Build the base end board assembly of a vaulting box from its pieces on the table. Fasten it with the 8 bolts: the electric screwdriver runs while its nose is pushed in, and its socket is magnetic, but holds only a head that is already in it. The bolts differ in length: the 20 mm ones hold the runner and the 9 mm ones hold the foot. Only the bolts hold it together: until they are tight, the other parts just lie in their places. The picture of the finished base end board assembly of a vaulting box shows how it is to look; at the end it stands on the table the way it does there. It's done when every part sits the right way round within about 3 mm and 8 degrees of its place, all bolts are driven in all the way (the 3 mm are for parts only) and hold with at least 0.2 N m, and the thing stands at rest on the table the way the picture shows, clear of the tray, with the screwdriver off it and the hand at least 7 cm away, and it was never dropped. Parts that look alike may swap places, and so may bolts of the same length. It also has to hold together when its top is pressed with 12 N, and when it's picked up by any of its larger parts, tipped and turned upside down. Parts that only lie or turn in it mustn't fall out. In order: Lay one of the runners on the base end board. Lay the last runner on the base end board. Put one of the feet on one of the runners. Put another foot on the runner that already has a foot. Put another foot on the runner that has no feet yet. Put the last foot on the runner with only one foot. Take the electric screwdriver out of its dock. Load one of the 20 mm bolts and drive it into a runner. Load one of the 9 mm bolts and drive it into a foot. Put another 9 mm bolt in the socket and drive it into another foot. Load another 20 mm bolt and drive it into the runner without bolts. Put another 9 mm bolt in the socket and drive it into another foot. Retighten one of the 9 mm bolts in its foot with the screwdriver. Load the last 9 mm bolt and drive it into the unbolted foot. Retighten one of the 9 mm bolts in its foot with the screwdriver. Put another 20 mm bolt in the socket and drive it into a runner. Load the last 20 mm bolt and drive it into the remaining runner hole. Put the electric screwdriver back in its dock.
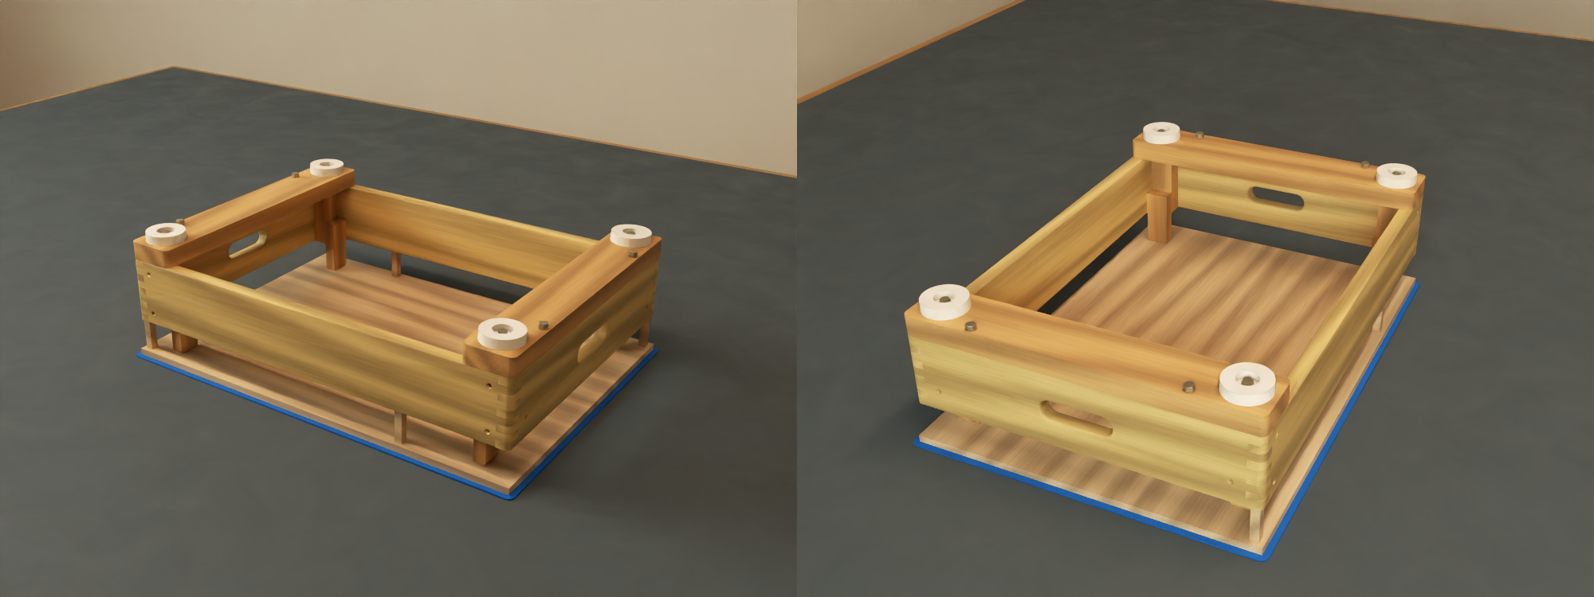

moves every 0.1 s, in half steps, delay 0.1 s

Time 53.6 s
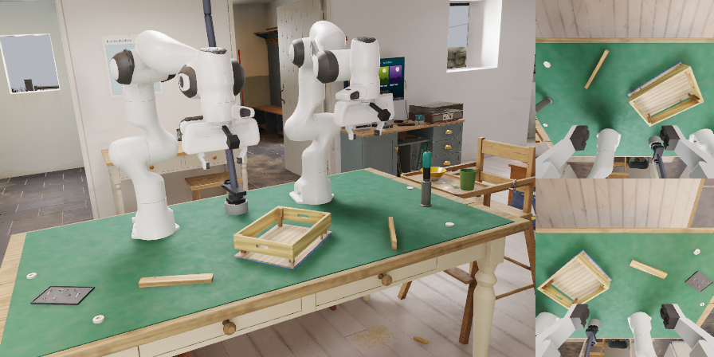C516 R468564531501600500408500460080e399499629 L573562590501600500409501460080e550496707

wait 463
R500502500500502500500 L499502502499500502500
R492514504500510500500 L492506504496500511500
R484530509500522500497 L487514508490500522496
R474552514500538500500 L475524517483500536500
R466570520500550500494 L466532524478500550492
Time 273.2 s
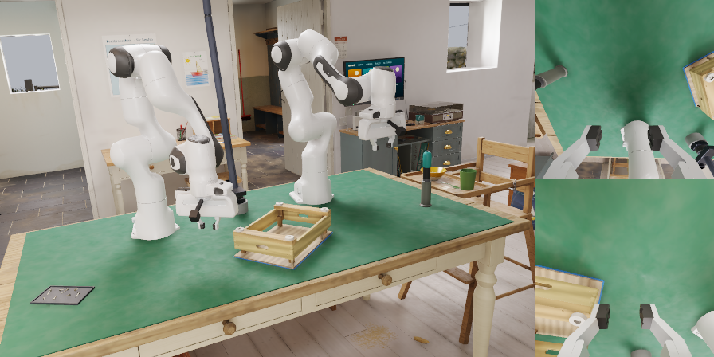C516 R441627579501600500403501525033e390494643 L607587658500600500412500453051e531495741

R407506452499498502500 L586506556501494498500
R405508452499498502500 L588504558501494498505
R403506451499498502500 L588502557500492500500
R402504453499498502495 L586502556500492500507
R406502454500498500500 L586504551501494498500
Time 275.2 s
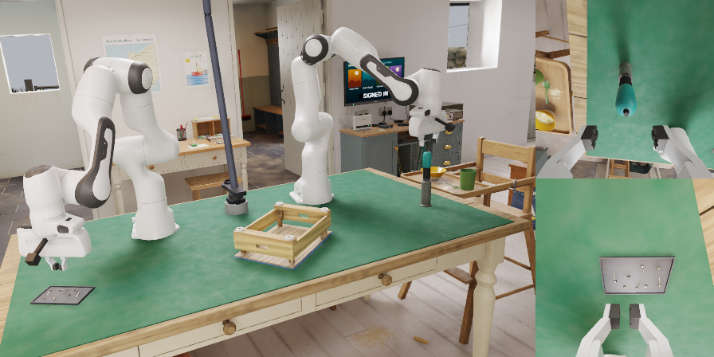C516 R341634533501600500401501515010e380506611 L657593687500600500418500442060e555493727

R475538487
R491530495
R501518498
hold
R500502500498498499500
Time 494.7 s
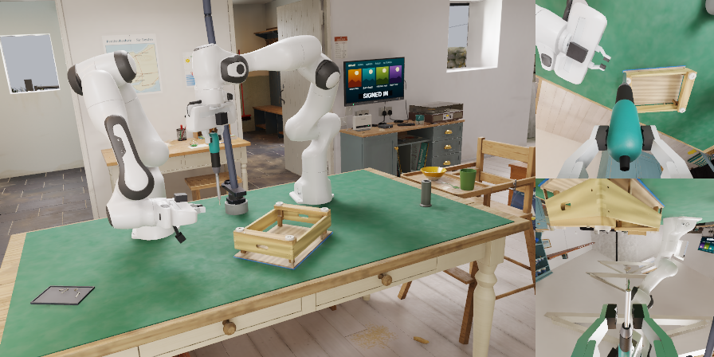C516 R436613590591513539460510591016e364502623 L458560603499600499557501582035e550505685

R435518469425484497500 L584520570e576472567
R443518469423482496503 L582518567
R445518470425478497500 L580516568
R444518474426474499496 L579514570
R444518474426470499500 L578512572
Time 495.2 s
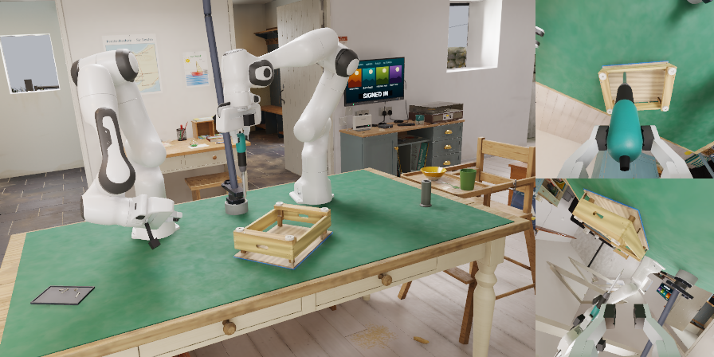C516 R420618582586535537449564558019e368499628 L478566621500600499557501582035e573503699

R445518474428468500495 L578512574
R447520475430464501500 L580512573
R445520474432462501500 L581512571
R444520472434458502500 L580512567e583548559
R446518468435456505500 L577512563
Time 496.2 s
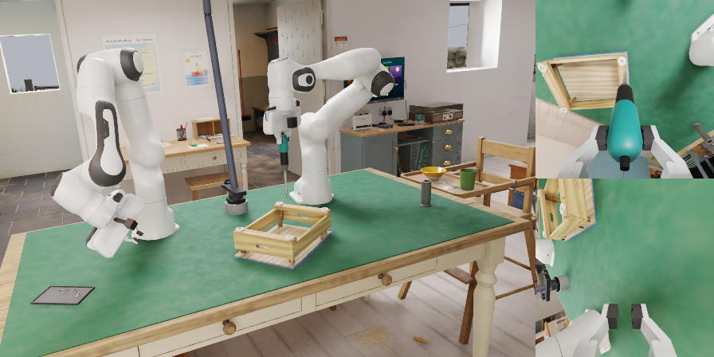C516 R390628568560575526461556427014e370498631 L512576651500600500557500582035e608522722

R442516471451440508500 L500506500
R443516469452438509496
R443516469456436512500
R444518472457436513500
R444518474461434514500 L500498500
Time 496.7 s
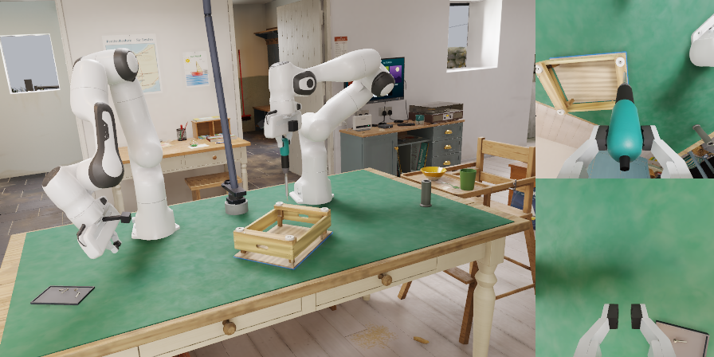C516 R374632560541589519510516402013e364499630 L512577651500600500557500582035e608522722

R441520475464432517500
R442518473466430518500
R444518474471428517500
R444516472474428520503
R446516473477430522500
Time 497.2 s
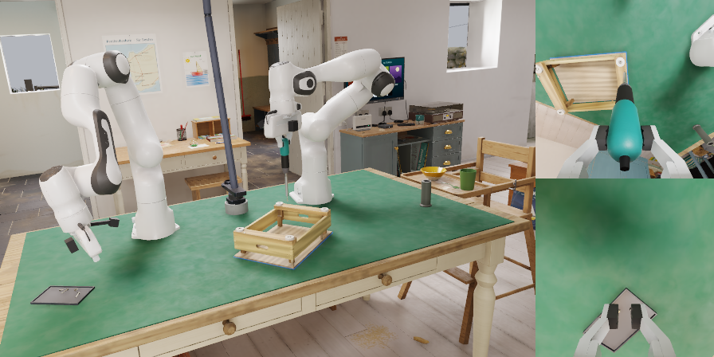C516 R359637554519598509567494426013e357502628 L512577651500600500557500582035e608522722

R446516473482432521500
R453524477487442519495
R465536484491456514500
R482542491495476509500
R492538497497490503500
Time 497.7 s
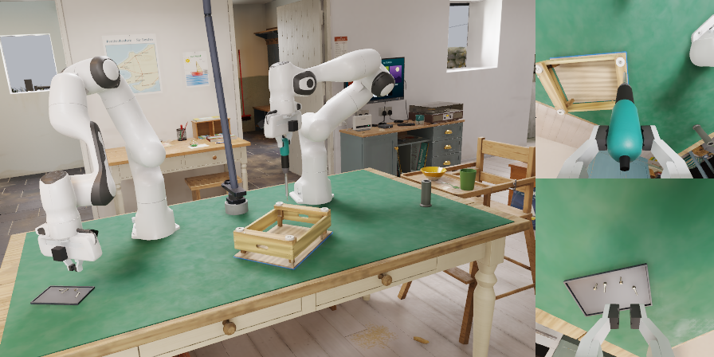C516 R347643548500600502595500469011e350507622 L512577651500600500557500582035e608522722

R498522499497498501500
hold
R500500500
hold
hold
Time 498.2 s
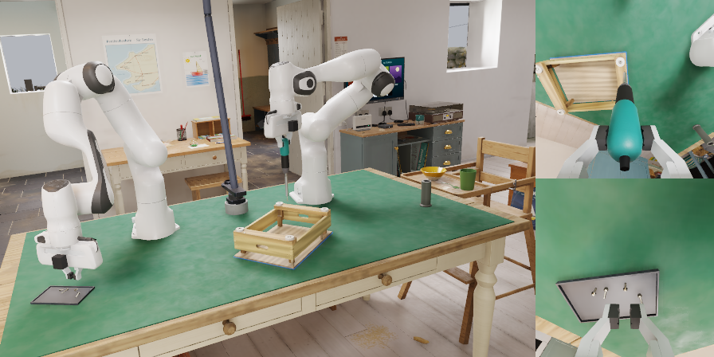C516 R346647548499600500596501471011e349509620 L512577651500600500557500582035e608522722

hold
hold
hold
hold
hold
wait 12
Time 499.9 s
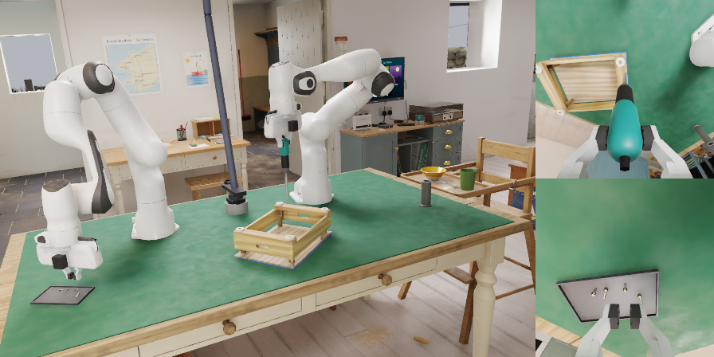C516 R346647548499600500596501471011e349509620 L512577651500600500557500582035e608522722

hold
hold
hold
hold
hold
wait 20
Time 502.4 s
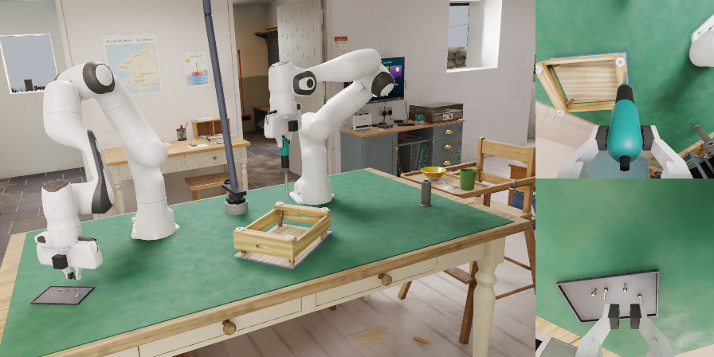C516 R346647548499600500596501471011e349509620 L512577651500600500557500582035e608522722

hold
hold
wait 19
R500504500 L500500500
R502518501 L499508502
R504532501 L499514502
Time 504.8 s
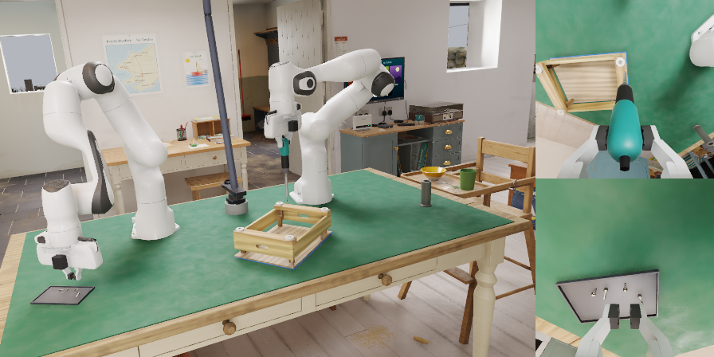C516 R347649548499600500596501471011e348509619 L512578651500600500557500582035e608522722

R502534501501500498500 L499512502
R498528499 L499506502
R498516499 L499502502
hold
R500500500
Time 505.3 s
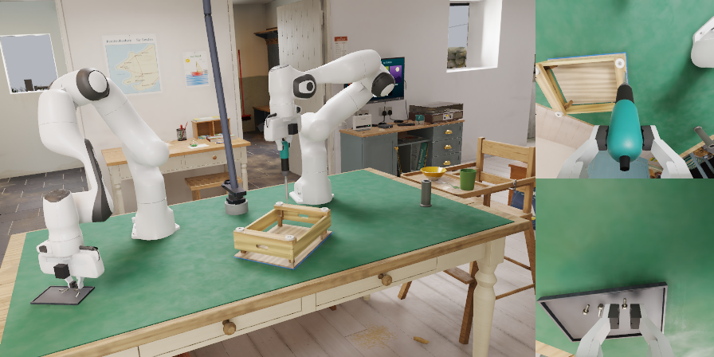C516 R347655548500600501596500471011e345513615 L511580651500600500557500582035e608522721

hold
hold
hold
hold
hold
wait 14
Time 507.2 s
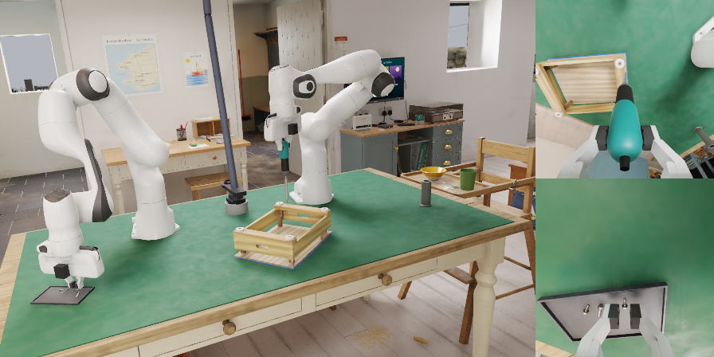C516 R347655548500600501596500471011e346513615 L511580651500600500557500582035e608522721

hold
hold
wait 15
R500502500 L500500500
R501504498500502500500 L501502498
R501506498 L503504499
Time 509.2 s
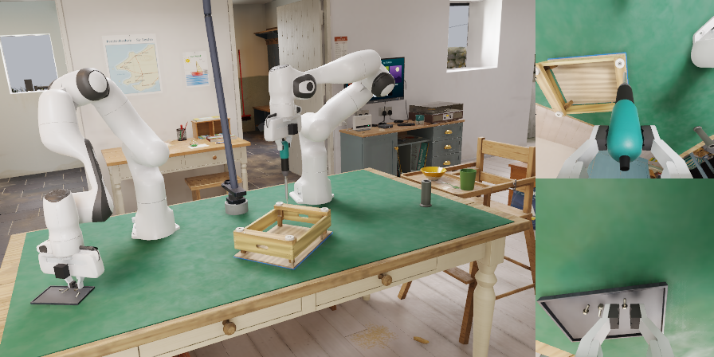C516 R347655548500600501596500471011e345514615 L511580651500600500557500582035e608522721

R501506498
R500506500 L502502501
R500504500 L500504500
R500504500 L500504500
R500506500 L500504500
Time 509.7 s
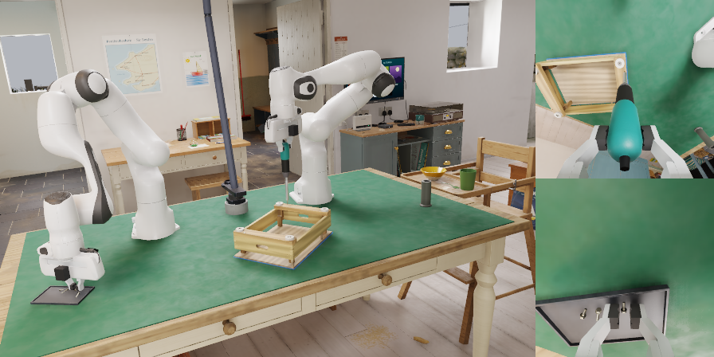C516 R347656548500600501595500470011e345514614 L512582651500600500557500582035e609522721

L500502500
hold
hold
hold
hold
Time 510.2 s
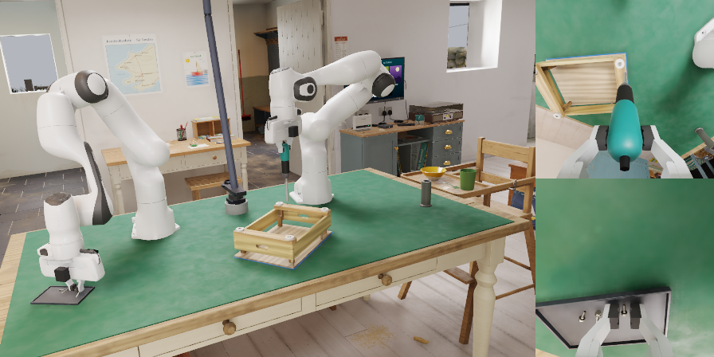C516 R347657548500600501595500470011e345515613 L512582651500600500557500582035e609522721

hold
hold
hold
hold
hold
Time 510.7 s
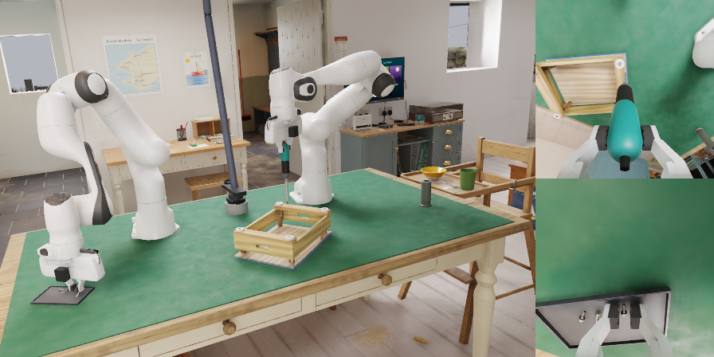C516 R347657548500600501595500470011e345515613 L512582651500600500557500582035e609522721

hold
hold
hold
hold
hold
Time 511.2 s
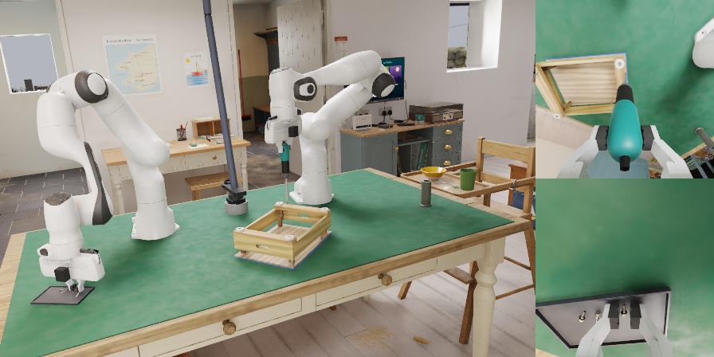C516 R347657548500600501595500470011e345515613 L512582651500600500557500582035e609522721

hold
hold
hold
hold
hold
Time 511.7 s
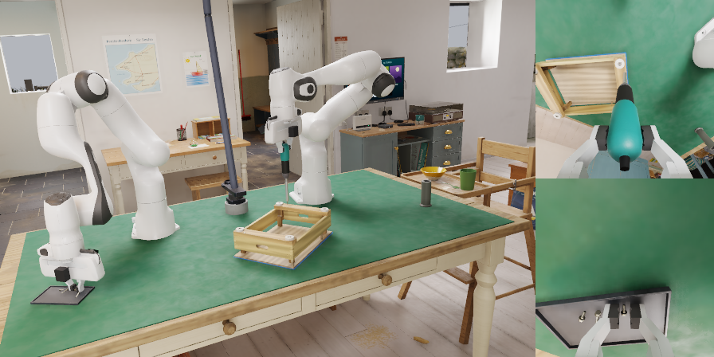C516 R347657548500600501595500470011e345515613 L512582651500600500557500582035e609522721

hold
R500500500500500500488 L500500500
L500502500
L500504500
L500506500
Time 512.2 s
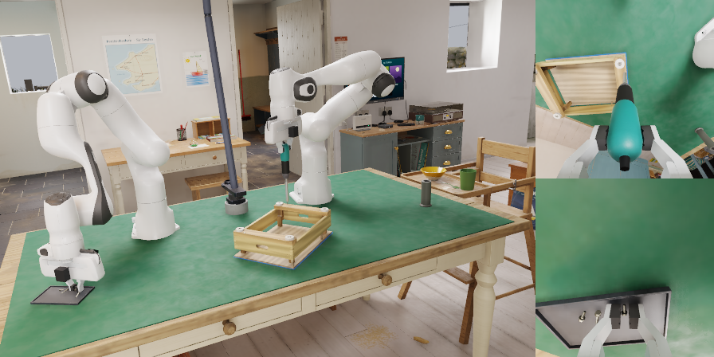C516 R347657548500600501595500470006e345515613 L512583651500600500557500582035e609522721

L500506500
L500506500
L502506501
L502508501
L502510501
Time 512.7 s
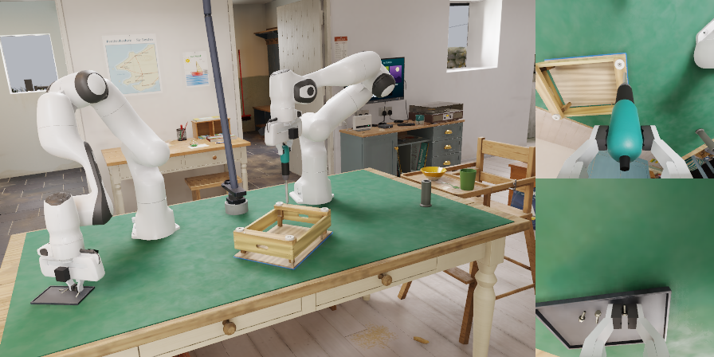C516 R347657548500600501595500470006e345515613 L512584651499600500557501582035e609523721

hold
R500496500
R500492500 L500506500
R498488499 L500508500
R498488499
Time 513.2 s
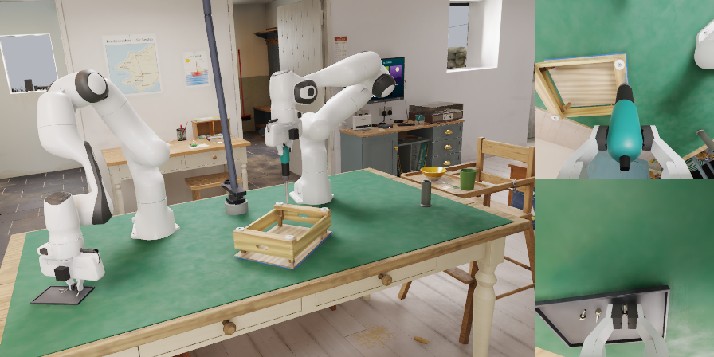C516 R347656548500600501596500470006e345514614 L512585651499600500557500582035e609523721

R498488499
L499508502
hold
R500500500 L499510502
hold
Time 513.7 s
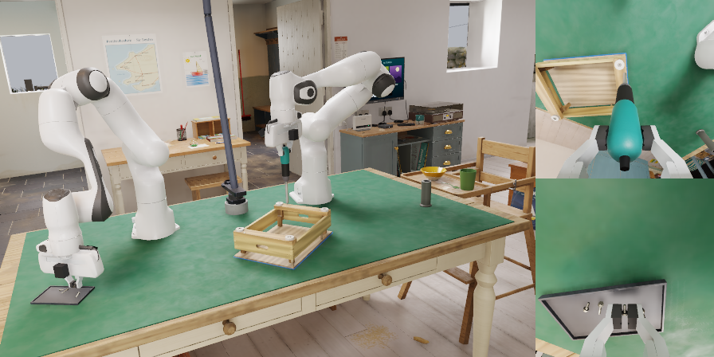C516 R347654547500600501595500470006e346513615 L512585651500600500557500582035e609522721

L500508500
hold
L502508501
L502508501
L502510501
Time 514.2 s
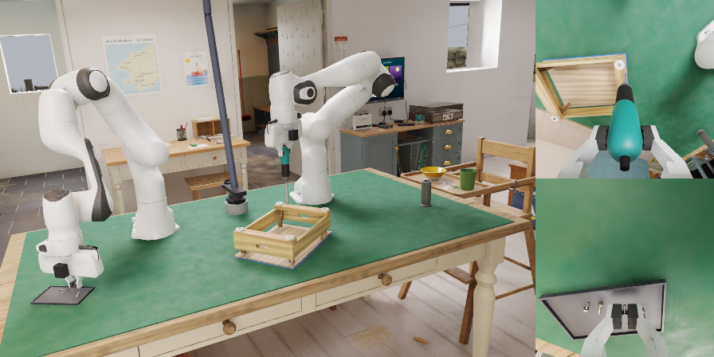C516 R347654547500600501595500470006e346513615 L512586651499600500557500582035e609522721

hold
hold
L500510500
hold
L501512498
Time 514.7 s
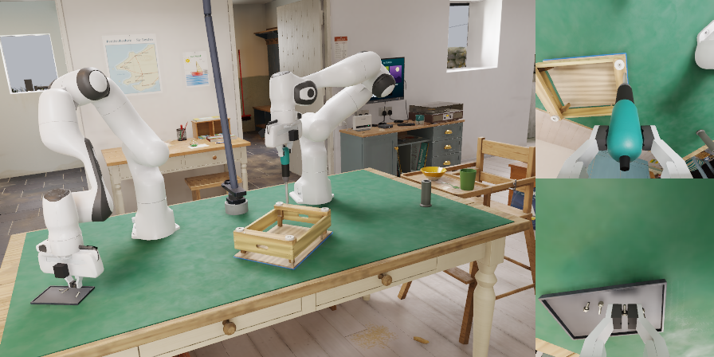C516 R347654547500600501595500470006e346513615 L512586651500600500557500582035e608522721

hold
hold
hold
L502510501
hold
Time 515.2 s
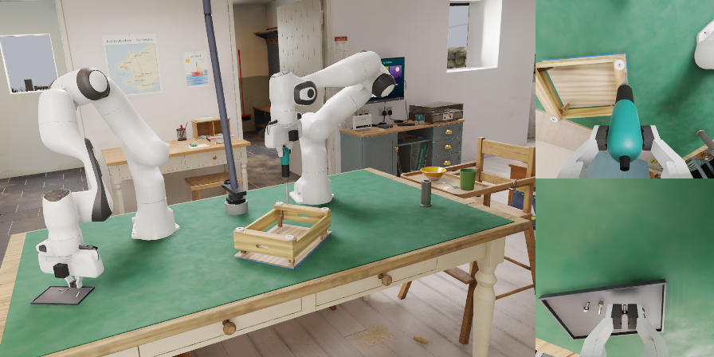C516 R347654547500600501595500470006e346513615 L512586651500600501557500582035e608522720

hold
hold
hold
hold
hold
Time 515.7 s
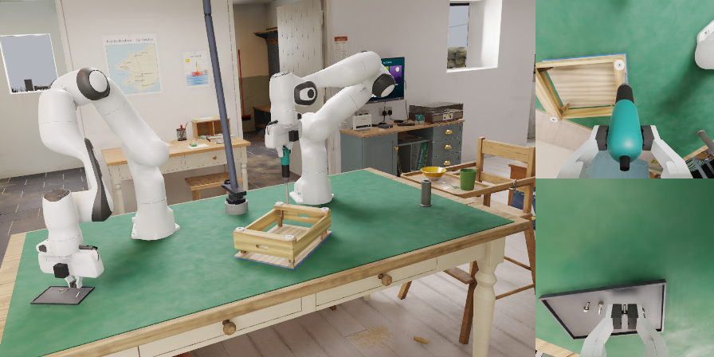C516 R347654547500600501595500470006e346513615 L512586651499600501557500582035e608522720

hold
hold
hold
hold
hold
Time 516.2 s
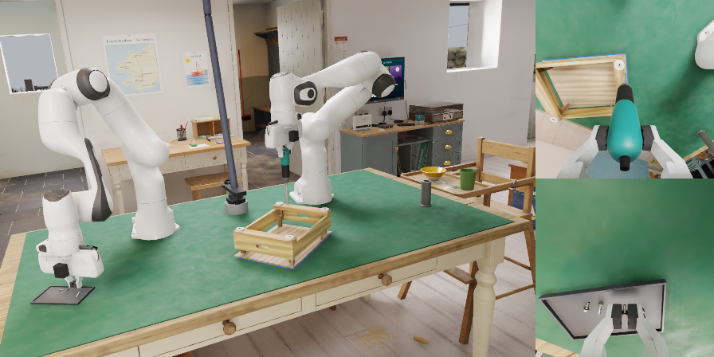C516 R347654547500600501595500470006e346513615 L512586651499600501557500582035e608522720

hold
hold
hold
hold
hold
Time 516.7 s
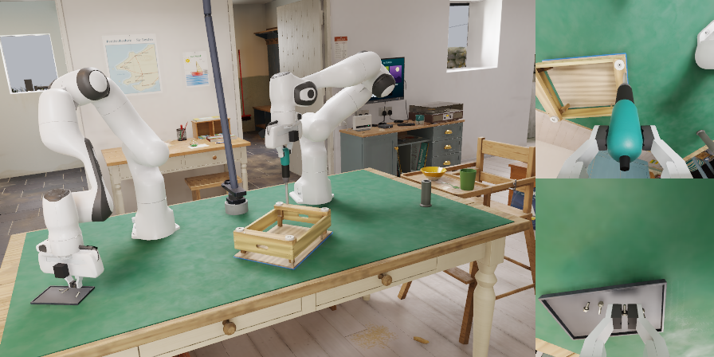C516 R347654547500600501595500470006e346513615 L512586651499600501557500582035e608522720

hold
hold
hold
hold
hold
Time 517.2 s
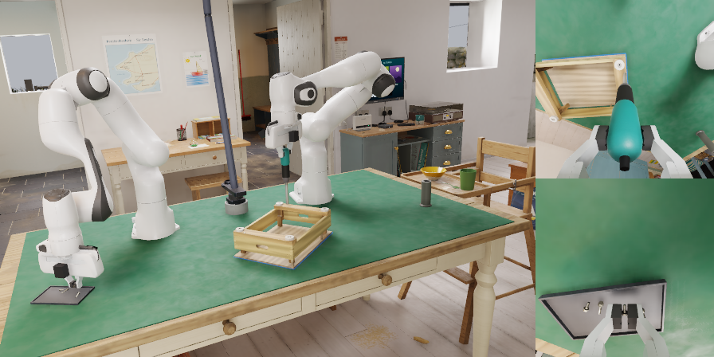C516 R347654547500600501595500470006e346513615 L512587651499600501556500583035e608522721

hold
hold
hold
hold
hold
